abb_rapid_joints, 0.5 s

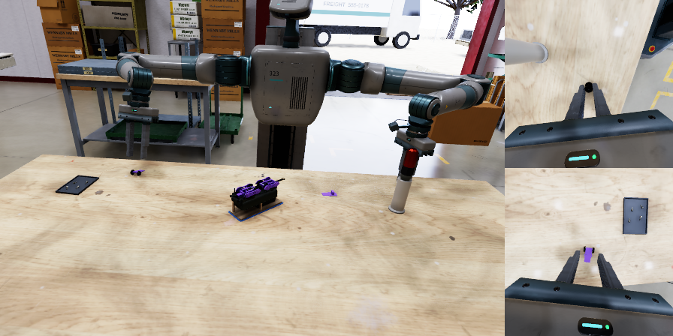R joints 93 103 -93 136 -102 79 46, 380 -523 75, 27 -6 -96, -21 -98 0, 44. L joints 78 82 -83 137 85 -88 -18, 382 406 35, 0 0 -100, -95 -30 0, 19. Torso joints 571. Base. Camera 1369 -67 527, -90 -4 -44, -7 100 4
T_ROB_R: MoveAbsJ [93.0,102.6,-92.9,135.9,-102.0,79.3,46.5], vmax, fine, tool0;
T_ROB_R: g_MoveTo 43.9;
T_ROB_L: MoveAbsJ [77.6,82.4,-82.8,136.7,85.0,-87.8,-18.0], vmax, fine, tool0;
T_ROB_L: g_MoveTo 19.1;
Set_torso [570.8];
Set_base [0.0,0.0,0.0];

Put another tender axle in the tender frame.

T_ROB_L: MoveAbsJ [76.5,85.5,-83.0,135.7,84.5,-86.3,-21.9], vmax, fine, tool0;
T_ROB_L: g_MoveTo 17.6;
Set_base [-0.1,-0.1,0.0];
